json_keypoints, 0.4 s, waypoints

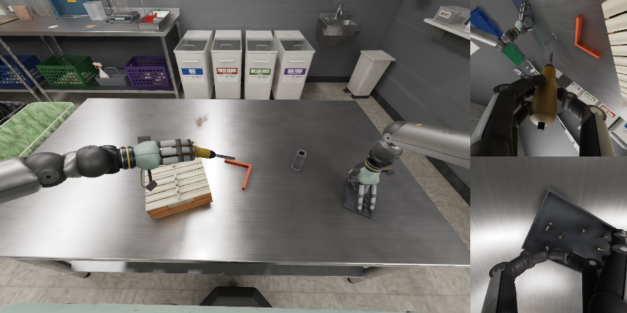R 559 -488 10, 0 0 -100, -100 -7 0, 0, tips 0 -9 129, 23 97 133, 0 5 130, -23 95 136. L 517 155 269, 46 -83 -32, 47 54 -70, 30, tips 0 20 144, 23 -14 144, 0 -28 146, -23 -17 145. Base. Camera 134 2 683, 66 1 -75, 2 -100 0
{"right": {"points": [558.9, -488.1, 130.0, 569.1, -487.5, 10.0, 549.2, -489.0, 9.9], "thumb": [0.0, -9.2, 128.6], "index": [23.0, 97.4, 133.4], "middle": [0.0, 5.0, 130.4], "ring": [-23.0, 94.7, 135.9]}, "left": {"points": [461.5, 253.8, 307.8, 528.6, 168.2, 251.2, 505.0, 141.1, 286.6], "thumb": [0.0, 20.2, 143.5], "index": [23.0, -13.6, 144.0], "middle": [0.0, -27.9, 145.9], "ring": [-23.0, -16.8, 144.7]}, "base": [0.0, 0.0, 0.000]}

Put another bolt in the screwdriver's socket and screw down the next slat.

{"right": {"points": [560.4, -471.0, 148.5, 569.7, -468.8, 28.5, 549.7, -467.9, 28.6], "thumb": [0.0, -4.3, 125.7], "index": [23.0, 87.5, 139.9], "middle": [0.0, -4.0, 125.4], "ring": [-23.0, 87.2, 141.4]}, "left": {"points": [461.2, 253.9, 308.3, 525.0, 164.2, 257.2, 508.2, 145.0, 282.4], "thumb": [0.0, -6.5, 130.7], "index": [23.0, -9.6, 142.3], "middle": [0.0, 0.1, 135.0], "ring": [-23.0, -6.6, 140.9]}}
